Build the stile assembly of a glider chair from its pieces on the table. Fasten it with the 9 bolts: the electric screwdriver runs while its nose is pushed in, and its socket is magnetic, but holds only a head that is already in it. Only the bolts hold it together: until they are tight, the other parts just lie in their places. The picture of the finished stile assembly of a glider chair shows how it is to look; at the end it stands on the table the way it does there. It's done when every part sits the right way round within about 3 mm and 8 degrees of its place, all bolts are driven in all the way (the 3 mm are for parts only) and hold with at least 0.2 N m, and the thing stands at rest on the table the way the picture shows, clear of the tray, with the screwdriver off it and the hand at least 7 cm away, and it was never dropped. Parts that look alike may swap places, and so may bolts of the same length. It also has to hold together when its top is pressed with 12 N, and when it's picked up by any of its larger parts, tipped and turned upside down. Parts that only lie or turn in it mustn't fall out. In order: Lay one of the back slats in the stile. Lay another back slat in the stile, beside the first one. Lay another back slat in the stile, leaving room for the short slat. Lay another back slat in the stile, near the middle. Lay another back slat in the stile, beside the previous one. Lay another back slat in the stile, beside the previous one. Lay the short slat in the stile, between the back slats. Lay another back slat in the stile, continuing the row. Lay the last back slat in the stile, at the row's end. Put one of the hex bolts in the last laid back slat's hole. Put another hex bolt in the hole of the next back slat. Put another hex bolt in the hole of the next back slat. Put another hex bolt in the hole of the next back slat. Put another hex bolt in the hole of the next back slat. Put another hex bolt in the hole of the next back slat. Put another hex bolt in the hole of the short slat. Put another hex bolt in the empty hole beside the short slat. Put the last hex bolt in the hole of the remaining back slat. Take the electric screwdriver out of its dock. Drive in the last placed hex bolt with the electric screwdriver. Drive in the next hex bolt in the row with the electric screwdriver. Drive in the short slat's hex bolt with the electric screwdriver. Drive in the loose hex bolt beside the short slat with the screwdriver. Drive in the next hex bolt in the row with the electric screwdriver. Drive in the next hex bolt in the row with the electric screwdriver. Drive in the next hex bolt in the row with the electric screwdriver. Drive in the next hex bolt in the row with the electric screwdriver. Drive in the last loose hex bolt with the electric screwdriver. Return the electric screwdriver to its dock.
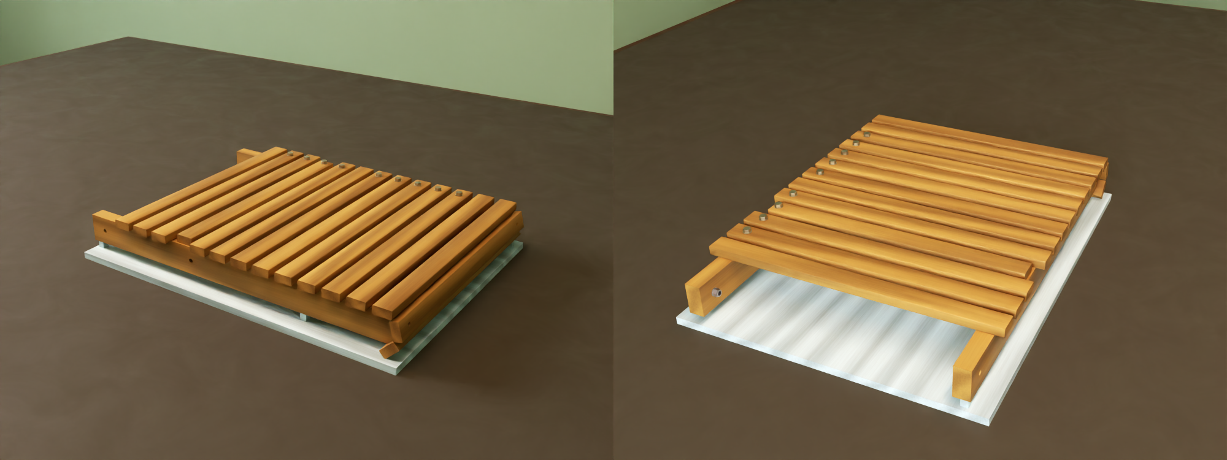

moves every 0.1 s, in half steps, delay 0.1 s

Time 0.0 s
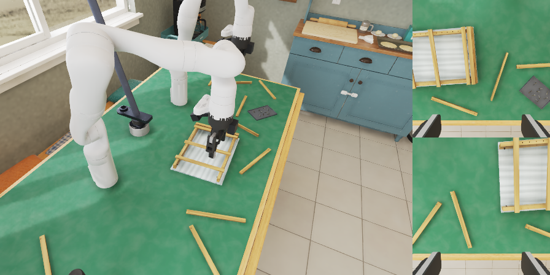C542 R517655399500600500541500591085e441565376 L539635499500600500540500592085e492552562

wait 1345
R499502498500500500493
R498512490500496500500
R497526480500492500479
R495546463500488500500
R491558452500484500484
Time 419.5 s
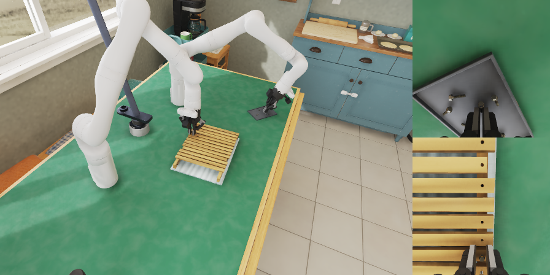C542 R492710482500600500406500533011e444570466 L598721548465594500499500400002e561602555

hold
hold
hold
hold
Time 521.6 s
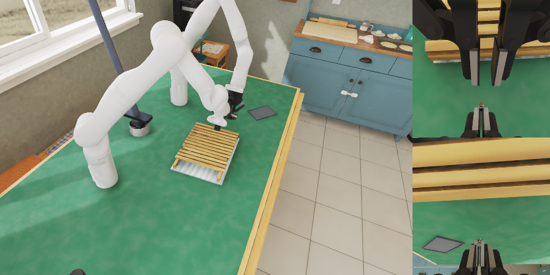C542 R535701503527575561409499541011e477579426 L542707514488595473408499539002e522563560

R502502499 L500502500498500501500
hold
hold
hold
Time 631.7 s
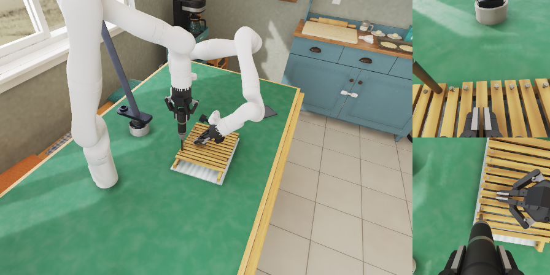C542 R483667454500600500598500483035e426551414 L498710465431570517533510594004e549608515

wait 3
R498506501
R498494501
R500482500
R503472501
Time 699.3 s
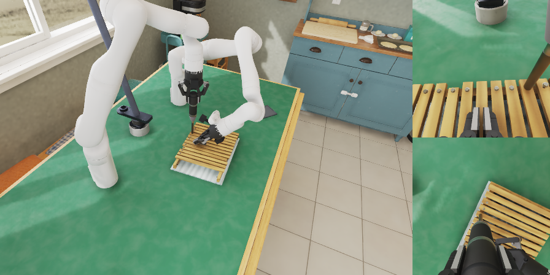C542 R494665484500600499600500509036e448559426 L498710465431570517533510594004e549608515

R512492515
hold
hold
hold
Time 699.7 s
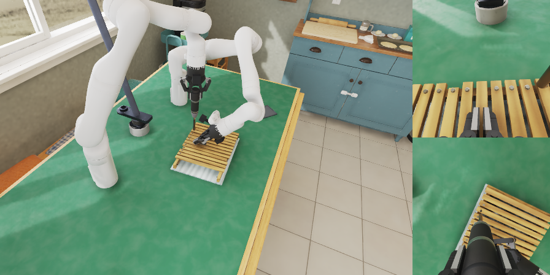C542 R496662487500600499600500509036e450560427 L498710465431570517533510594004e549608515

hold
R500498500
hold
hold
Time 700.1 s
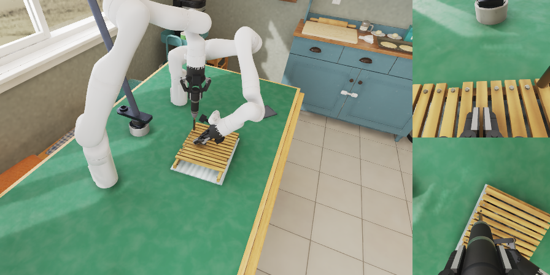C542 R496662487500600499600500509036e449560427 L498710465431570517533510594004e549608515

hold
hold
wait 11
R501498502500506500500
R500498506500518500500
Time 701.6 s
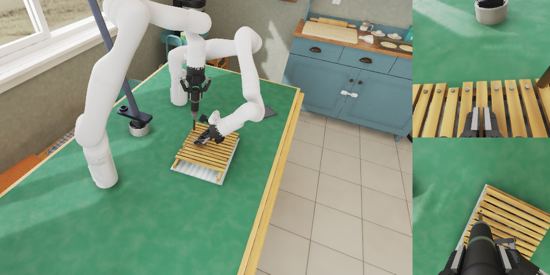C542 R496662487500600499600500509036e450560427 L498710465431570517533510594004e549608515

R502500510500526500500
R502500510500528500500
R501500508500522500500
R499500509
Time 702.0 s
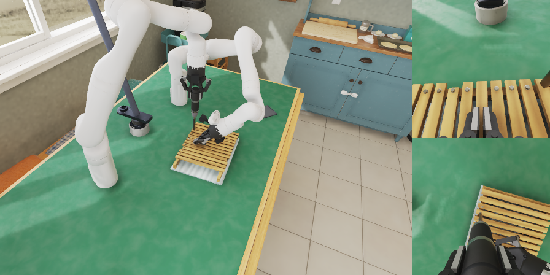C542 R496663489500600499600500491036e450560429 L498710465431570517533510594004e549608515

R501502504
R503504501
R500504500
R500504500
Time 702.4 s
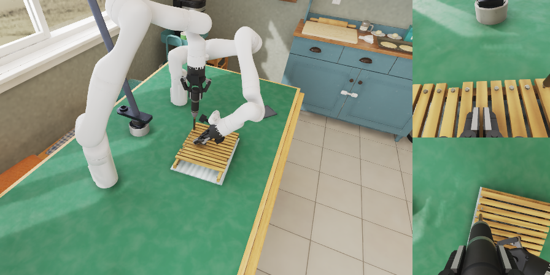C542 R496664489500600499599500489036e450560430 L498710465431570517533510594004e549608515

R500502500
R500500500
R499500498
hold
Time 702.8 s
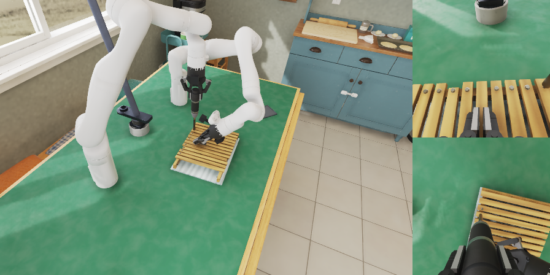C542 R496665489500600499599500489036e450561430 L498710465431570517533510594004e549608515

hold
hold
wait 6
R500498500
R499498498
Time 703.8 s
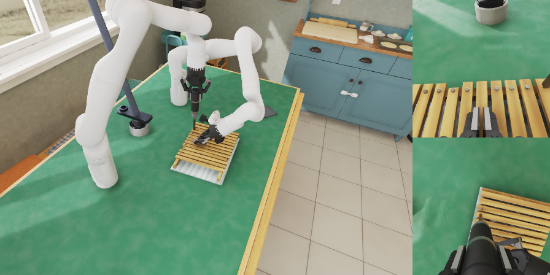C542 R496665489500600500599500489036e450560430 L498710465431570517533510594004e549608515

hold
hold
R500498500
hold
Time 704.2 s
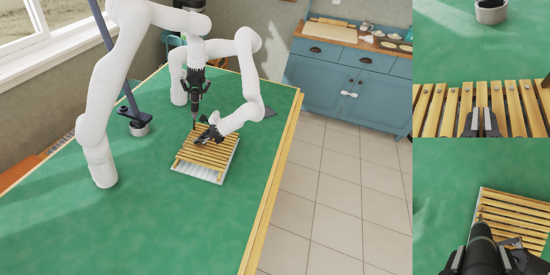C542 R496665489500600500599500489036e450560430 L498710465431570517533510594004e549608515

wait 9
R500500500
R500506500
R500512500
R500514500
R499512498
